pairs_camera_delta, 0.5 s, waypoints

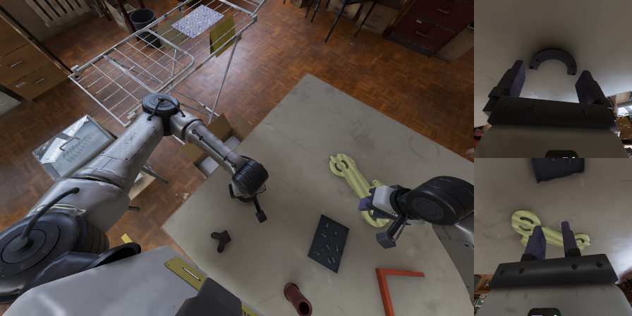R 391 146 466, 1 38 93, -87 -46 19, 30. L 34 117 578, 0 37 93, -98 17 -7, 90. Base. Head 30 68. Camera 605, 0 -37 -93

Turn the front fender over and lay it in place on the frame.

R: position x=+0 y=+0 z=+0 | L: position x=+0 y=+2 z=+6 rotation rx=+0.0 ry=+0.0 rz=-0.1 | base forward=+0 left=+0 turn_left=+0.0
